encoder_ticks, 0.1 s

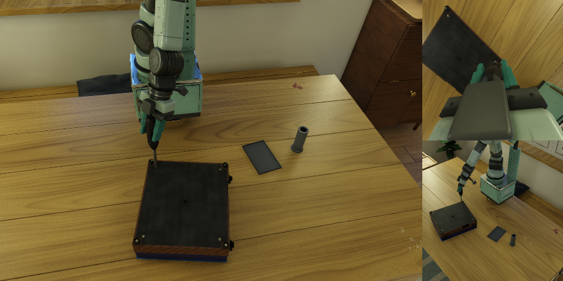R joints -41 16 -42 139 -22 16 70, 355 -81 256, 24 -28 -93, -75 -66 1, 38. Camera 1063 -76 973, -66 17 -73, 20 98 5
1587,2229,1568,3629,1798,2236,2843,38

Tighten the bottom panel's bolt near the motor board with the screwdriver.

1587,2233,1568,3631,1798,2226,2845,0
